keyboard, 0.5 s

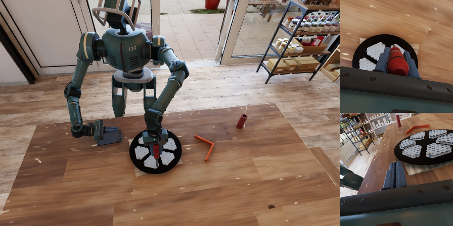R -283 885 634, 96 18 21, 20 5 -98, 2. L -34 786 433, 6 96 -26, -98 0 -21, 30. Base. Camera 983, 3 75 66, 100 -4 0

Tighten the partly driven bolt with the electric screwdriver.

R> d3 r1 s1 k2 q1 l3 x1 L> x30
